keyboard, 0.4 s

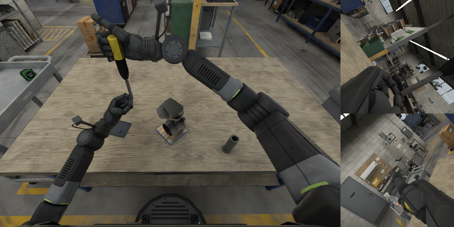R -207 171 360, -86 1 -50, -50 2 86, 0, tips 65 95 80, 22 49 76, 5 46 76, -12 45 76, -29 49 76. L -147 399 394, 94 -26 24, 26 3 -97, 0, tips 19 -41 106, 19 -54 107, 6 -45 63, -10 -43 56, -22 -42 51. Base. Head 0 50. Camera 1412, 0 78 63, 100 0 0

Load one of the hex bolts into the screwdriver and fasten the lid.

L> r2
